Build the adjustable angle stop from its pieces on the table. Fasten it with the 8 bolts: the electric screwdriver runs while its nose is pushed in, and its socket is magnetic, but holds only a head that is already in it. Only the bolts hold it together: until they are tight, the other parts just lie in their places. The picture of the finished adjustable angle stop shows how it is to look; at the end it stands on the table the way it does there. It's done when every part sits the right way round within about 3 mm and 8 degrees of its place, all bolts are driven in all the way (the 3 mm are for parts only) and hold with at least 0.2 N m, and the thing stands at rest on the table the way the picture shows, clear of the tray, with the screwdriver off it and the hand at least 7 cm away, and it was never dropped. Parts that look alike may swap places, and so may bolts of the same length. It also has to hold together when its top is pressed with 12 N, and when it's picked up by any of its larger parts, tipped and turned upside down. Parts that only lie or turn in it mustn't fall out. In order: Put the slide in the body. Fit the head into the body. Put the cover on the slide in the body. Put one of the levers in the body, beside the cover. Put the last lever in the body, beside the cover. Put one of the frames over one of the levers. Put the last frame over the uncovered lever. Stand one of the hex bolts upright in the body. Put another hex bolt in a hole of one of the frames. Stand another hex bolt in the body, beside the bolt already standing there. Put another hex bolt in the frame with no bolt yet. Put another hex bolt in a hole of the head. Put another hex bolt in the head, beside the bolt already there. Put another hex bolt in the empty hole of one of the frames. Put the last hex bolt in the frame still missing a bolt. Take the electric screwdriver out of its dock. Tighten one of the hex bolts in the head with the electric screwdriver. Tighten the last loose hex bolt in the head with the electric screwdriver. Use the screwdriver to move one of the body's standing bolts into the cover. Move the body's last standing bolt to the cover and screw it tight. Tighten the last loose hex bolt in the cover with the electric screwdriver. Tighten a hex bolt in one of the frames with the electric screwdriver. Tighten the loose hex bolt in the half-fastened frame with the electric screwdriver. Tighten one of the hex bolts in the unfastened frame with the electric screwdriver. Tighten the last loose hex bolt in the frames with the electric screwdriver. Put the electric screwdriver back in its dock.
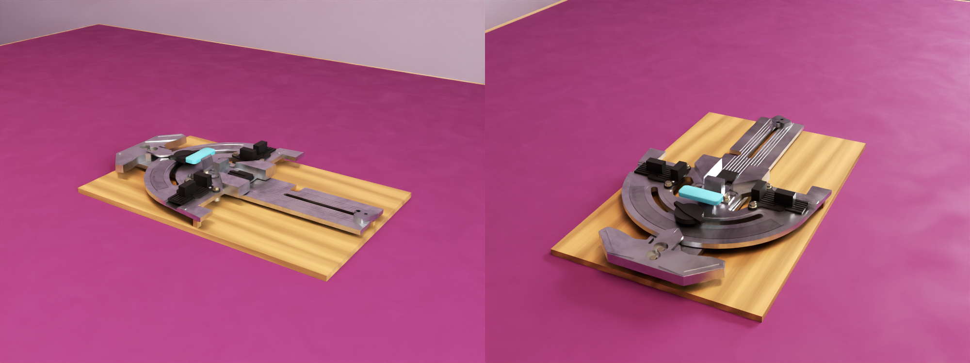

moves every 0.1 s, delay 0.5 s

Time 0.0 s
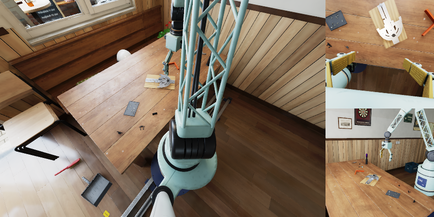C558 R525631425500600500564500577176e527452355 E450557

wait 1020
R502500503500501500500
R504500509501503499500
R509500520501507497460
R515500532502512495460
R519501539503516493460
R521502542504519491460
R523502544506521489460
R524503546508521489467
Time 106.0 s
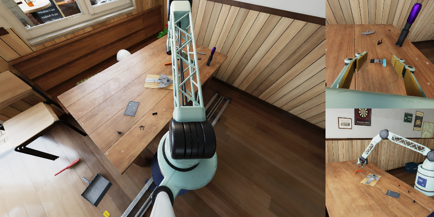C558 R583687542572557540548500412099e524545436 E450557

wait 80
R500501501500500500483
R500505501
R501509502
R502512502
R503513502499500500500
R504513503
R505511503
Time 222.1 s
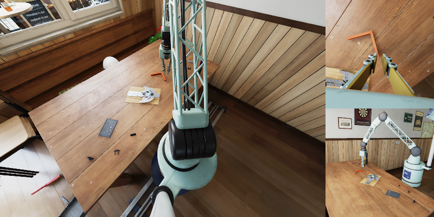C558 R512674471500600500600500491020e520492408 E450557

B498430501
B499431501
B499432501
B498433501
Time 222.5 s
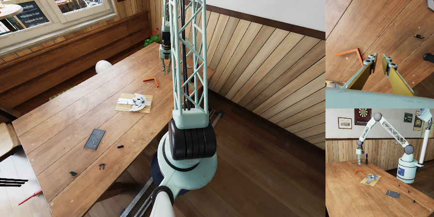C558 R512674471500600500600500491020e520492409 E450557

B498435500
B499438500
B499440501
B498443501
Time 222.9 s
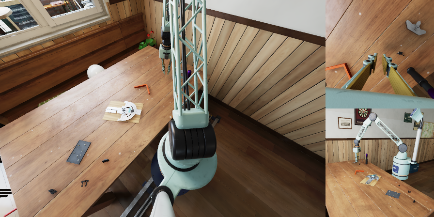C558 R512675471500600500600500491020e521492408 E450557

B498446501
B499450500
B499453500
B499457501
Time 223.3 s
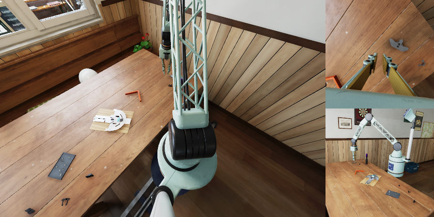C558 R512675471500600500600500491020e520492408 E450557

B499461501
B499466500
B499471500
B499476500
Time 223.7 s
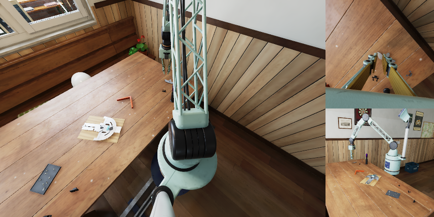C558 R512675471500600500600500491020e520492407 E450557

B500481500
B500486500
B499491501
hold
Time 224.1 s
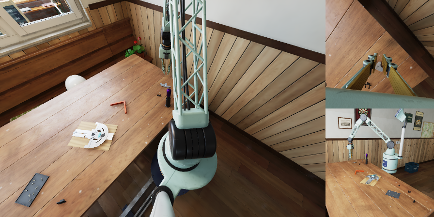C558 R512675471500600500600500491020e519492406 E450557

hold
hold
hold
hold
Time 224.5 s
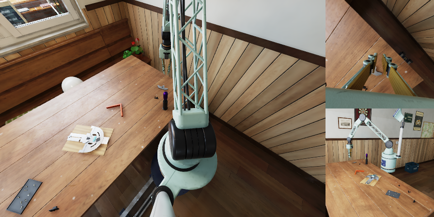C558 R512675471500600500600500491020e518492406 E450557

hold
hold
hold
hold
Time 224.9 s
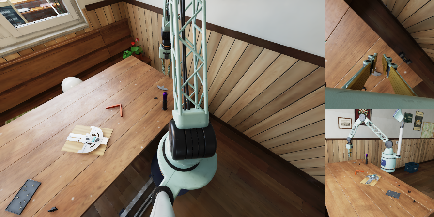C558 R512675471500600500600500491020e518492405 E450557

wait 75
R500499499
R499495496500501500500
R497490490499503501540
R493486477498506502540
R489487466496509503540
R486498459493511504540
R485512459490512504540
R486525463488512503540
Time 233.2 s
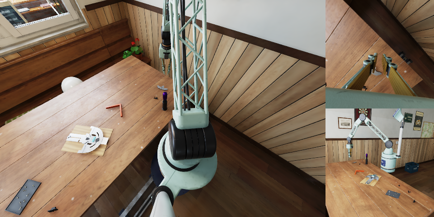C558 R512672469500600500599500488020e518490404 E450557

R488532468488511503540
R492533479490508503540
R495529487492505502537
R497522493494504502500
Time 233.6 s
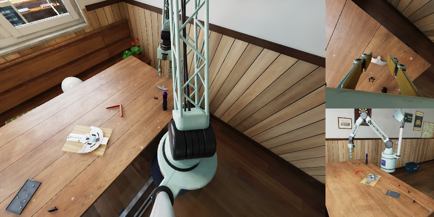C558 R506672453495600493596503473077e517485400 E450557

R499515496
R501507498499501501500
hold
R500501500
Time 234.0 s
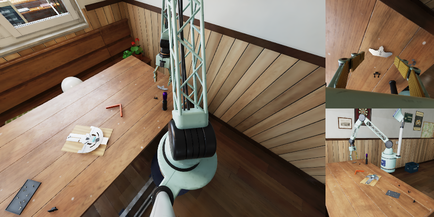C558 R502685443490597480592501460134e516496409 E450557

hold
hold
hold
hold
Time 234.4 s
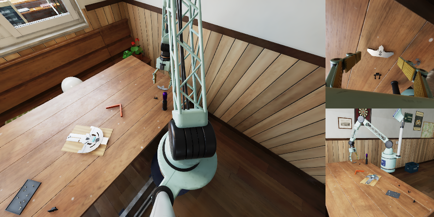C558 R502689441489597477591501458143e516500411 E450557

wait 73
R500501500500500500483
R500506500
R500511500499500499500
R500515499499501499500
R500515499
R500511499
R500507499
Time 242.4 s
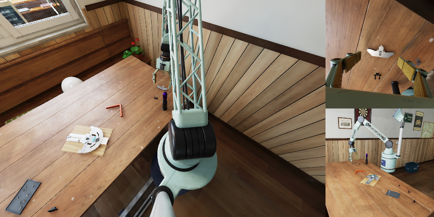C558 R502690442489597477591501458138e516500412 E450557

R500503499
R500501500500500500460
R500500500500500500460
R500499500500500500460
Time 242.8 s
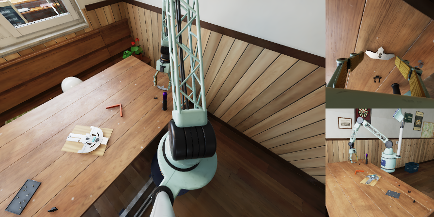C558 R502695441489596476591499457126e516505416 E450557

R500500500500500500490
R500500501500500500490
R500500501500500500490
R500500500
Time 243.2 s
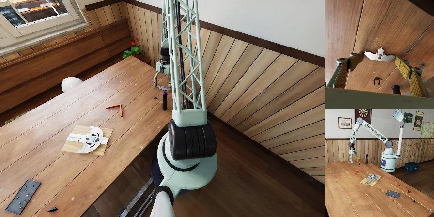C558 R502697441489596476591499458120e516506416 E450557

hold
hold
hold
hold
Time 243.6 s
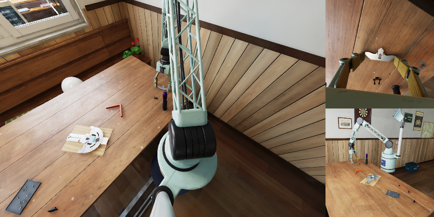C558 R502697441489596476591500457117e516506416 E450557

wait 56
R500497500
R500491500
R496484495501498500500
R488478484501495500500
R479476473500491499500
R474480466498489499500
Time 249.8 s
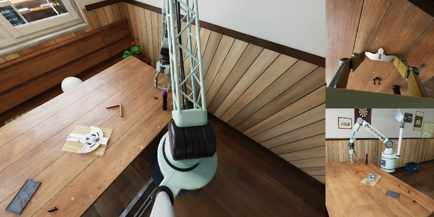C558 R502697441489596476591499458117e516506416 E450557

R470486462497487499500
R469490460496486499500
R470491459496486499500
R470493458496486500500
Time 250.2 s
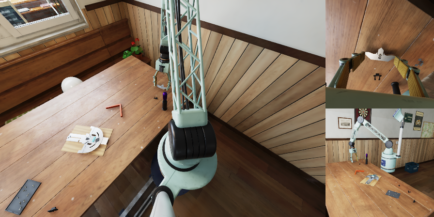C558 R499689436490597478593501462117e511497409 E450557

R470494458496486500500
R470495459496486500500
R470496459496485500500
R468496458497484500500
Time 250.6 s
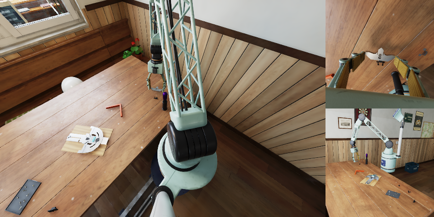C558 R486683420497597475598498481117e496490400 E450557

R467497458497484500500
R467497460497484500500
R468498461497484501500
R467498460497483501500
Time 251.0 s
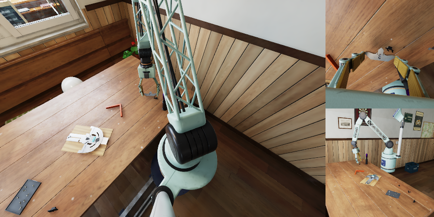C558 R473680401505596472600496503117e481486391 E450557

R468498459497483501500
R469497458498483501500
R469498458498483501500
R469500458498482502500
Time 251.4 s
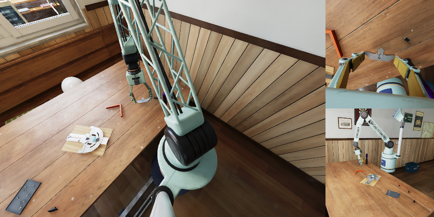C558 R459679383513595472596495528117e463484379 E450557

R469502459498482502500
R470502459498483502500
R469502460498483502500
R469503461498482502500
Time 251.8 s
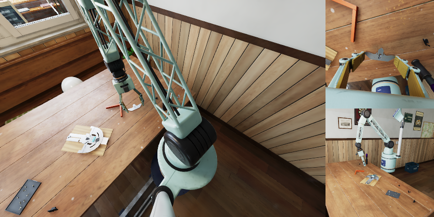C558 R443678363522595476583495556117e445483363 E450557

R468504462498482502500
R468506462499483503500
R468507462499483503500
R468508461499483503500
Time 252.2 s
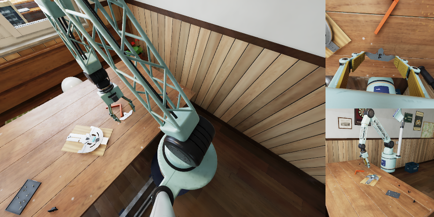C558 R430679345527595482564496577117e431483345 E450557

R468510462498484503500
R471511463498485503500
R475513468498487503500
R480514474498490503500
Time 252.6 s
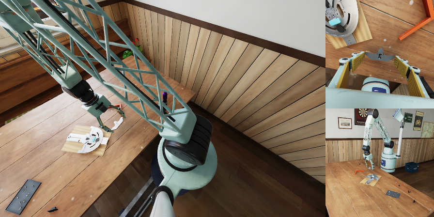C558 R418680330529595489544497590117e418485326 E450557

R486514481498493502500
R493513490
R497511496499499501500
hold
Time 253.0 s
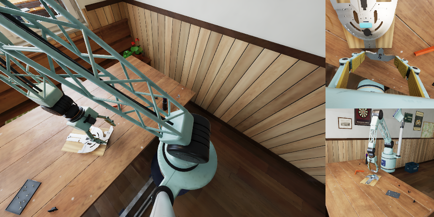C558 R405685314529596496521498598117e409490309 E450557

R500501500
hold
hold
hold
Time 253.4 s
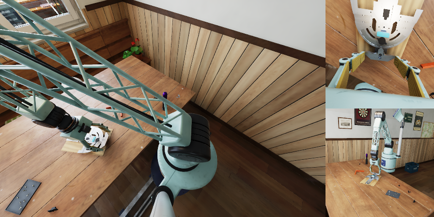C558 R401690307528596498512499599117e404495304 E450557

hold
hold
hold
hold
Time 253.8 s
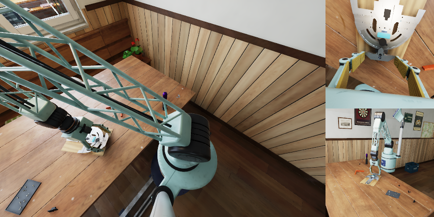C558 R400691306527596497512500599117e404495304 E450557

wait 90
R500501500
R500503501
R501504501
R501504501
R500503500
hold
hold
hold
hold
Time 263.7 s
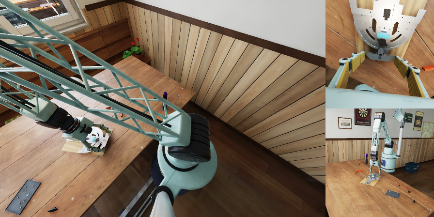C558 R401693307527596497512500599117e403496305 E450557

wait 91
R500500500500500500515
R500500500500500500507
hold
hold
hold
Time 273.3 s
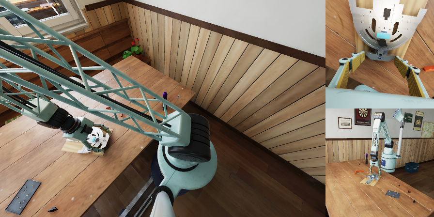C558 R400693307527596497512500599117e403496305 E450557

hold
hold
hold
hold
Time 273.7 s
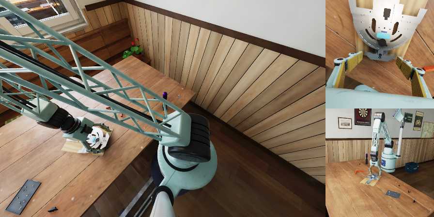C558 R401693307527596497512500599124e403496305 E450557

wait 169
R500496500
R499489501
R498482508500504501500
R497478519500510502460
R498479533499516503460
R500482544498522504460
R504487550498525504460
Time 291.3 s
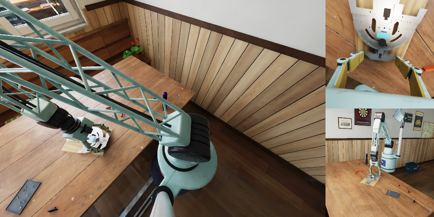C558 R400691307527596497512500599124e404494305 E450557

R508490550498526503471
R512491550498526502500
R517492549498526502500
R520494547498526502500
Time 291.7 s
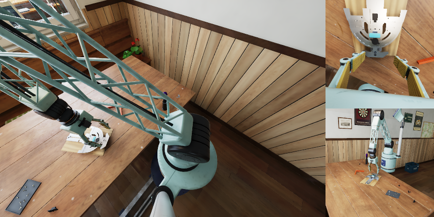C558 R399683317522597492529501596100e414486318 E450557

R520496545499526502500
R521496545499525502500
R524497545498525502500
R527498545498526501500
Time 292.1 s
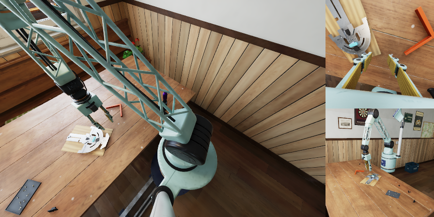C558 R403678339512597481564507576064e428483340 E450557

R529498543498526501500
R532498542499525501500
R534501541499525501500
R535502538498525501500
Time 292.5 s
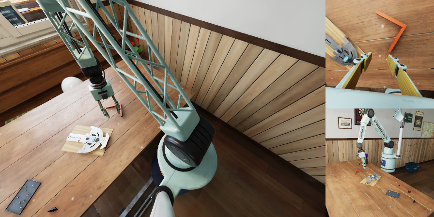C558 R412676360500597474588512545064e443482359 E450557

R536501536498525501500
R537500534498525501500
R539501534498525500500
R541503533498525500500
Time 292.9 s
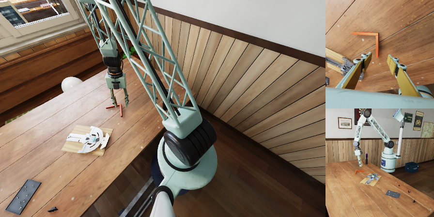C558 R425675379487595473599516507064e461482375 E450557

R543503529498525501500
R545503526498525501500
R545502526498525500500
R545503525498524500500
